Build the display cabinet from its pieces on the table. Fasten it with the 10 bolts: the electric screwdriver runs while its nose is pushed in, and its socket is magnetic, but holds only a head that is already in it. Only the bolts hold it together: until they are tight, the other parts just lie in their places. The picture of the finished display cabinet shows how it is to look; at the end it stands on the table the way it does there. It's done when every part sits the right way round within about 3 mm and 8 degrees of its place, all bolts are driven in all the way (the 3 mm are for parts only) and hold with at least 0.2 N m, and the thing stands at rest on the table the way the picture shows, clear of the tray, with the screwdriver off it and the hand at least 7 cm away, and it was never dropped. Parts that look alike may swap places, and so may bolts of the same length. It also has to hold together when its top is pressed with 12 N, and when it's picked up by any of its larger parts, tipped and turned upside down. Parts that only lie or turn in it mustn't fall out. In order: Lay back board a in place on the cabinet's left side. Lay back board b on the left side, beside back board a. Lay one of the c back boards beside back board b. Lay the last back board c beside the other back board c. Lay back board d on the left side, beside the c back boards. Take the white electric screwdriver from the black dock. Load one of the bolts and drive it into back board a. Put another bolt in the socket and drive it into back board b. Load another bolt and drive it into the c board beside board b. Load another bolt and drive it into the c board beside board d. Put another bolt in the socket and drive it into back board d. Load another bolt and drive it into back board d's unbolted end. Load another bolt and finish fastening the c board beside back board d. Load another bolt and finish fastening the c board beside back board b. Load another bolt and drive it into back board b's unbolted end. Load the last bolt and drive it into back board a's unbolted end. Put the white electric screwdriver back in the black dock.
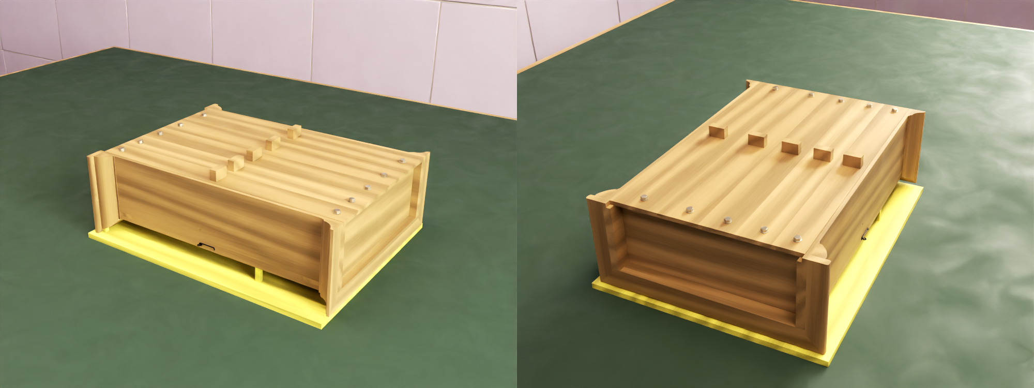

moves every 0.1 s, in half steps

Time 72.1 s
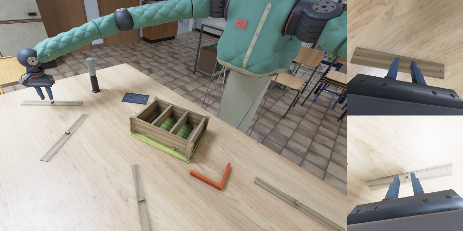C539 R350645438501600500401501488030e438558525 L615646244499600501498501400031e703553329

L489494511509522498500
L485494517517538498500
L482494520522550495500
L482494520525558492500
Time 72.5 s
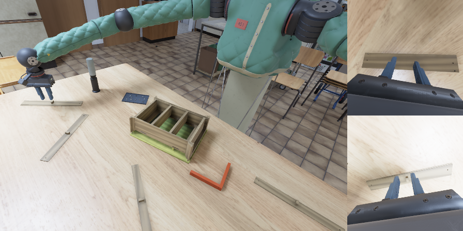C539 R350645438501600500401501488030e438558525 L613645246502600510476510403046e697555327

L482494520526562488500e411514476
R501498502 L485494517523562483500
L486490515522564481500
L488490513520564480500
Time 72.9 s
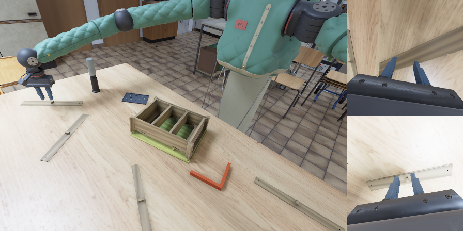C539 R350645438501600500401501488030e438558525 L609645250520595523438531428046e683556324

L489492511516562477500
L489492511513560474500e416502488
L487492511511562474500
L490494508507562473500
